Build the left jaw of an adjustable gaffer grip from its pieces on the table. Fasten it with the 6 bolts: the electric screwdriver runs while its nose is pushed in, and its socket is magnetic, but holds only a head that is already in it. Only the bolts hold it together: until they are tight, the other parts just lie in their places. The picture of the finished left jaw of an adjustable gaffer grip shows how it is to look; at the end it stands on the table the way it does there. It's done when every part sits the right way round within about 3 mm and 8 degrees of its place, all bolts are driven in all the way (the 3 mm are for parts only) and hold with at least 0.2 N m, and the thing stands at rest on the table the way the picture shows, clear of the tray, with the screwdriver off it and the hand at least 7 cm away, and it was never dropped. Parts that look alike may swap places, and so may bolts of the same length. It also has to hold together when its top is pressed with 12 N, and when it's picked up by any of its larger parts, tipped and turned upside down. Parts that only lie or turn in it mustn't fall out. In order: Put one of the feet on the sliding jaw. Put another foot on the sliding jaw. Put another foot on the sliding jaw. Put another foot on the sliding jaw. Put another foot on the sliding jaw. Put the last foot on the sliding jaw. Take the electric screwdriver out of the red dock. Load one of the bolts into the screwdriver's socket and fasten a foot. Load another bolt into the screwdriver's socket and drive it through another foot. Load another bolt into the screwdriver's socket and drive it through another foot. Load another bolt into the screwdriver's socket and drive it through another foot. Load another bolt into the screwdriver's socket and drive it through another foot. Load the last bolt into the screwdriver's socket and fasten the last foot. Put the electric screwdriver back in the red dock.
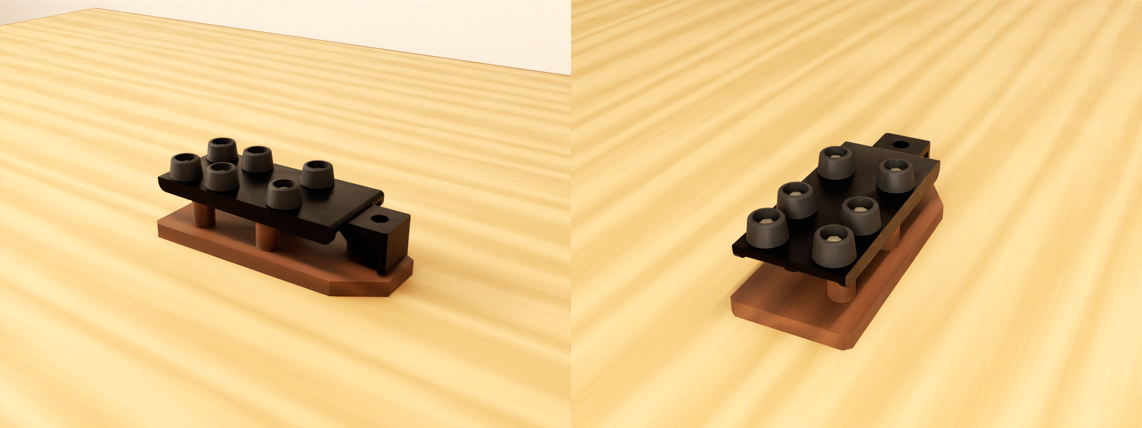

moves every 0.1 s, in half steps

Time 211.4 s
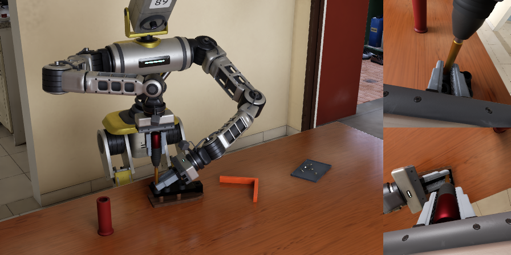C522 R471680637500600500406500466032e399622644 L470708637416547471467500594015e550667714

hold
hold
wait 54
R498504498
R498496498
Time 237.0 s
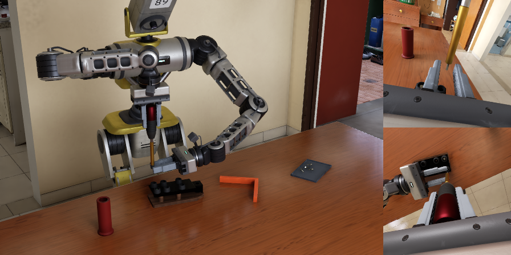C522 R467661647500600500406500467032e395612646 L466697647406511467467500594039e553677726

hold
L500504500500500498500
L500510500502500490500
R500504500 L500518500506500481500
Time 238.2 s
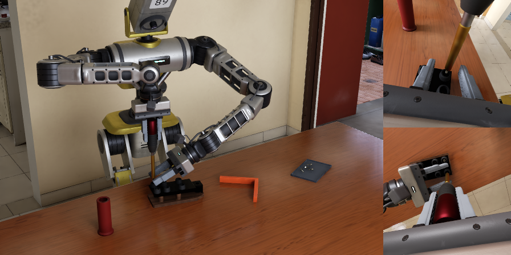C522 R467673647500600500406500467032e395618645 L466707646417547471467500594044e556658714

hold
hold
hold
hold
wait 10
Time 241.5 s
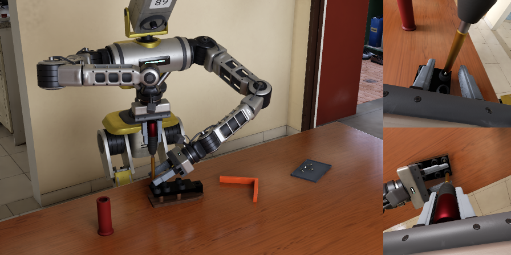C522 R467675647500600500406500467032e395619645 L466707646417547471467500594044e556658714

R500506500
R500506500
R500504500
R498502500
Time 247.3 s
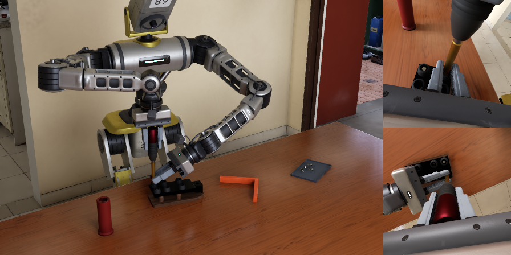C522 R467680647500600500406500467032e395620644 L466708646417547471467500594015e556659715

L500508500
hold
hold
hold
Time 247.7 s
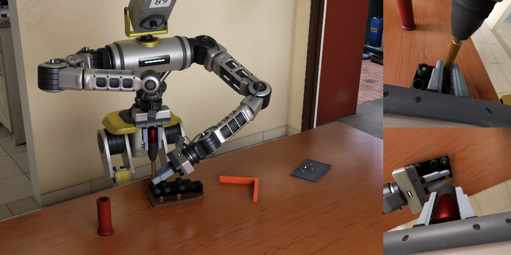C522 R467680647500600499406500466032e395620644 L466708647417547471467500594015e556659715

R500508500502502500500
hold
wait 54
R500508500
R500500500
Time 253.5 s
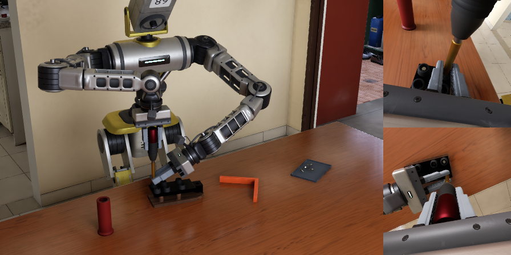C522 R467680647500600500406500467032e395620644 L466708647417547471467500594015e556659715

R500492502
R500484502
R500472502
R500460502
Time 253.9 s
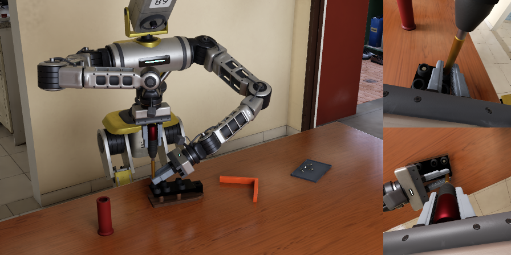C522 R467676647500600500406500467032e395619645 L466708646416547471467500594015e556659715

R502454500 L502504500
R500434498 L508494502
R500418498 L517482505
R500424498 L530474512
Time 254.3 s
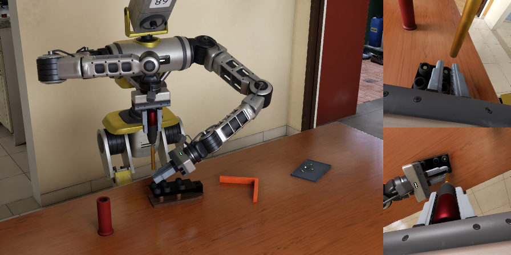C522 R467663647500600500406500467032e395613646 L468707647417547471467500594015e558658716

R500446498 L542474516
R500472498 L548476515
L552478518500500498496
L561486522494506489500
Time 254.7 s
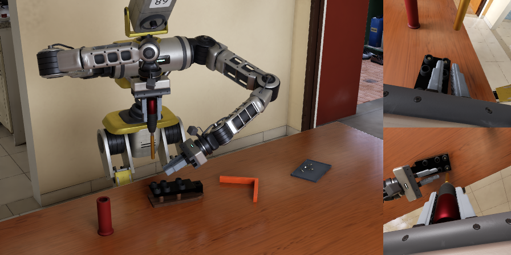C522 R467655646500600500406500467032e396610647 L478701651417548471467500594015e565654722

R502500500 L570494526488512479500e535462531
R509500504e508494502 L584502528485516473500
R517500509 L594504532484518468500
R526500515 L597506535484520468500
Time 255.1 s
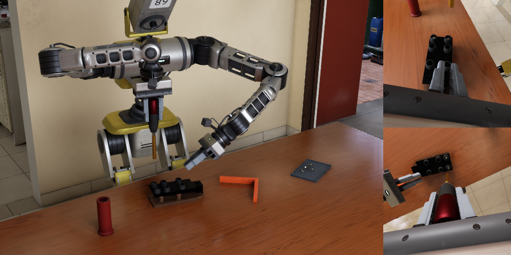C522 R469656647500600500406500467032e398610647 L496701657425560473479516596011e573645730

R529500518 L599506535486522469500
R524498513 L599506533488522467500
R515498509 L599506535488524467500
R507498505 L599506537488526467500e516472542
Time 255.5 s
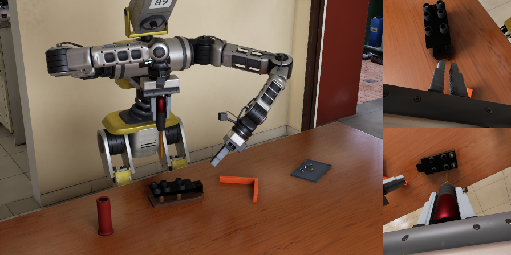C522 R474656650500600500406500467032e403609646 L517702664437574478500529596011e578640741

L599504537488528467500
L599506537490530468500
L599508537492530468500
L601506536492530468500
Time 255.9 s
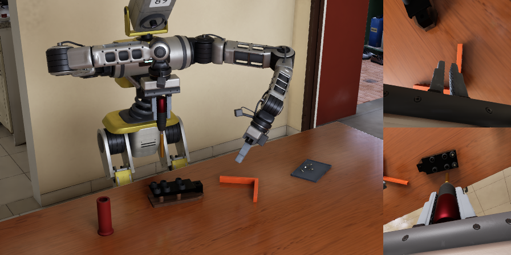C522 R475656650500600500406500467032e403608646 L539703672452586483528533590011e581636749

L601506536494532468500
L601508536496532469500
L599510535498532469500e504486521
L597514535499532471500
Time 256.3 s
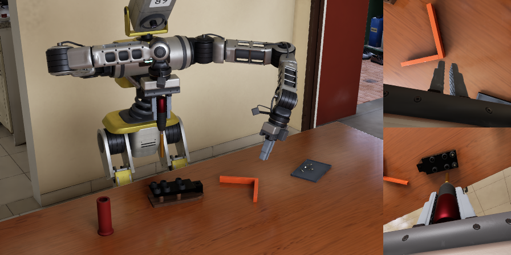C522 R474656650500600500406500467032e403608646 L561705680470595489556527579011e582633756

L595514535501532474500
L595520535501532474500
L595524535503532472500
L589524534505532473500
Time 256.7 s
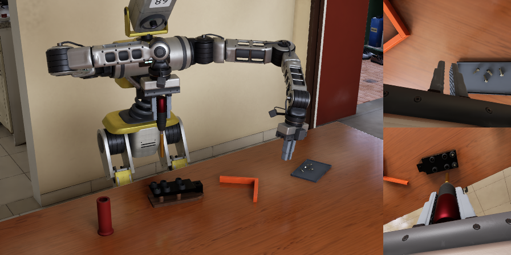C522 R474656650500600500406500467032e403609646 L582709688488599496577512562011e582633759

L582524530507530475500
L563532522505522483500
L540538512502512492500
L522534504
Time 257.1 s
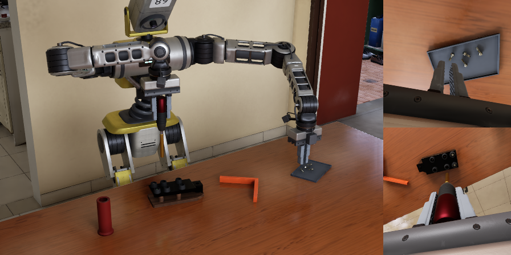C522 R474656650500600500406500467032e403609646 L596716693500600500587500549011e582635759

L508524502500500498500e500502492
L500512500
hold
hold
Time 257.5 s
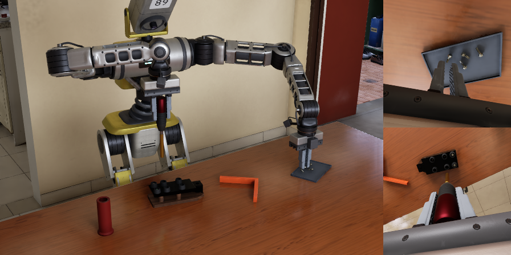C522 R474656650500600500406500467032e403609646 L597719693501600500587499548011e582636758

hold
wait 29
L500502500
L500510502500498500500
L502516502500494500500
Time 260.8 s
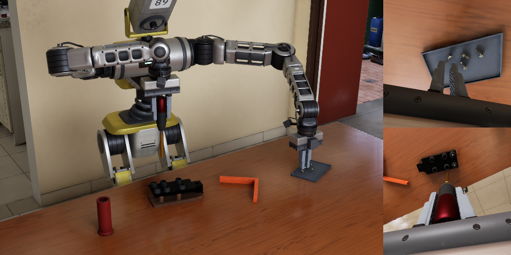C522 R474656650500600500406500467032e403609646 L597720693501600500587499549011e582636758

L502520502500494500500
L500518502
L500516502
L502514500
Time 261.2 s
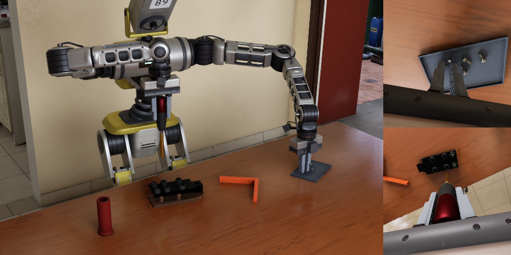C522 R474656650500600500406500467032e403609646 L597724693501600500586499551011e582637757

L500510500
hold
L500504500
L500504500500500500490
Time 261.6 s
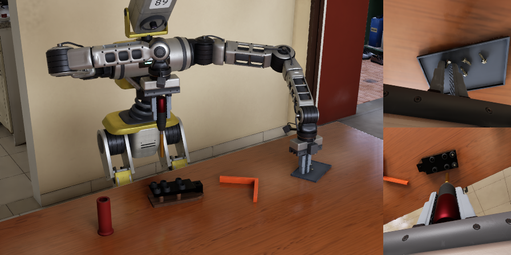C522 R474656650500600500406500467032e403609646 L597724693501600500586499551011e582638756

hold
hold
hold
hold
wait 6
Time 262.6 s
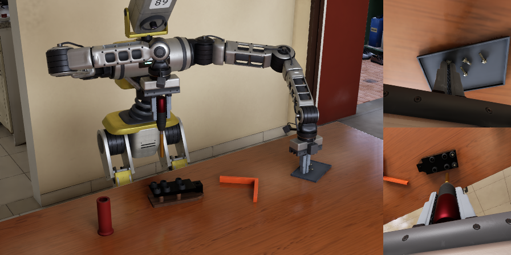C522 R474656650500600500406500467032e403609646 L597724693501600500586499551003e582638756

L500504500500500500509
L498490500
L498474502
L492456498500500500509
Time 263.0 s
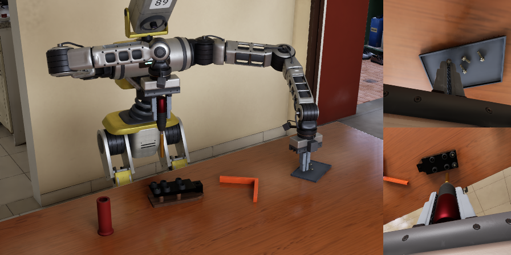C522 R474656650500600500406500467032e403609646 L597721694501600500586499551003e582637757

L483446495500498502500
L464448485496488511500
L443452479493476525500
L424454471493468535500
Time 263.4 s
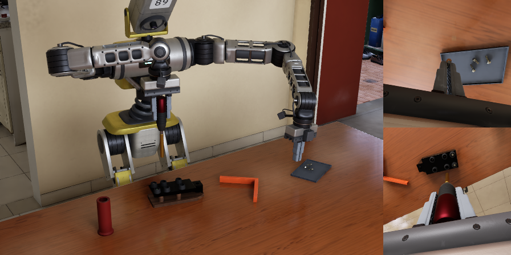C522 R474656650500600500406500467032e403609646 L587710690489599496578511561003e582634760

L409452464492466539500e500490498
L401456465494466540500
L399460466498466540500
L399468466502466543500
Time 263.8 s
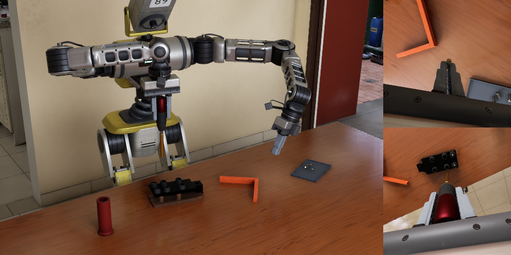C522 R474656650500600500406500467032e403609646 L566701682462592487553533578003e582633760

L401472463502468543500
L399480464503468545500
L397484464505470546500e498512481
L395488463509472547500
